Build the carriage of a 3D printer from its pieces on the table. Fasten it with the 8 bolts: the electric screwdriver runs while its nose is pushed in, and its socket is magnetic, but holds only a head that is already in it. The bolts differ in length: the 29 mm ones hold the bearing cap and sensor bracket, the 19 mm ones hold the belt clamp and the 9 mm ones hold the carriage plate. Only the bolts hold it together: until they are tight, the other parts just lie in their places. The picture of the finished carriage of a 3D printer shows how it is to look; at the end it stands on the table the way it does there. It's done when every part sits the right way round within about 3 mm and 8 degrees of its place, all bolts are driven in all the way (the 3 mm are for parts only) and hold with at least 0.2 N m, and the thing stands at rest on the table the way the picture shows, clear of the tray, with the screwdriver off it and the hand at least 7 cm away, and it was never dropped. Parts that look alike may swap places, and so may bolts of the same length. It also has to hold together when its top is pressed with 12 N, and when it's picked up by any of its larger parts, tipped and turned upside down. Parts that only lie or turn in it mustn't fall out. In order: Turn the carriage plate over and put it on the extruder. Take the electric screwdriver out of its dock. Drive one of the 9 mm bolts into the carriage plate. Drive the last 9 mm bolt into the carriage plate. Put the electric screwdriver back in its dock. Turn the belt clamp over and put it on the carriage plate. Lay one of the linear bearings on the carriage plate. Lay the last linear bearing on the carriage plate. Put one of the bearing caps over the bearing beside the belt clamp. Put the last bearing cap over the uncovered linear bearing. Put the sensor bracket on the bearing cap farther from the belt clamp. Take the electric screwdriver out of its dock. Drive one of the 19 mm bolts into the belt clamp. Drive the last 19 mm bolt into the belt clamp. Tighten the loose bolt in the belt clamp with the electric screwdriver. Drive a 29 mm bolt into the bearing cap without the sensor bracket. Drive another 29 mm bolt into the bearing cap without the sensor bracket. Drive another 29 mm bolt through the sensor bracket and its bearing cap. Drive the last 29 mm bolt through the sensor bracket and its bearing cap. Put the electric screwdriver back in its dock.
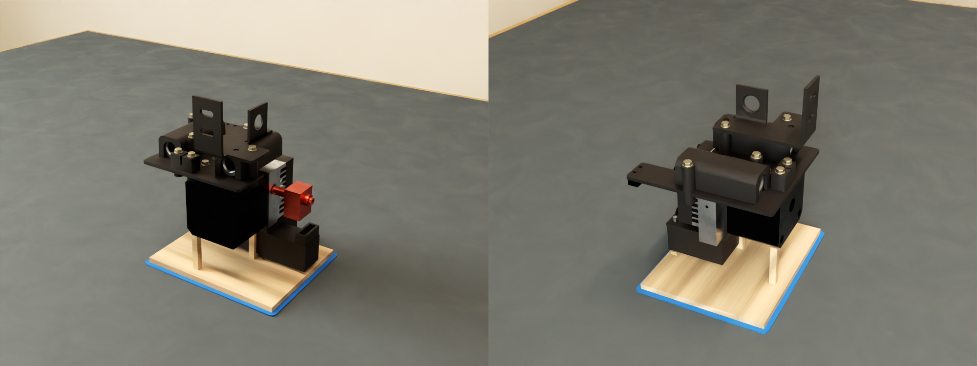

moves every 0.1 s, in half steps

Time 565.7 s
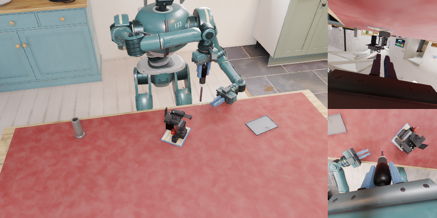C542 R544682505504600499414503449034e472636499 L571738517418516445554493416011e590721618

R451444458e454472493 L604502481514522433500
R448450455 L606502475518524430500
R444458453 L603504470518526430500
R445464452502500501500 L601504465516526429500
R441470450e449474502 L601504463516524429500
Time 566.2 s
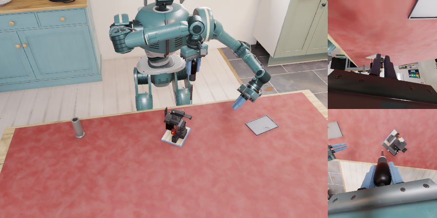C542 R530669493504600500414503449034e459631497 L599737509437571470524481405011e619703601

R441476450 L603504463516524427497
R443488451 L604506462516524427500
R451506458e460504495 L603506459516524429509
R467526472 L602512457516524429500
R484536486 L595518456516524429500
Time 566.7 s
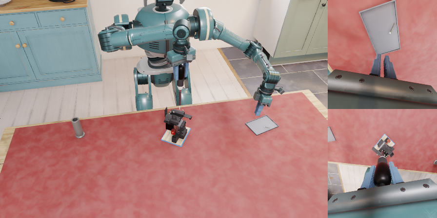C542 R517669481504600500414503449034e447630497 L626737497491599492491491401005e627692578

R495538496 L578532463512522441504
R498536499 L554546472509518456500
R501532503 L527550484504510476500
R499526502 L504542493
R499512502 L496526499
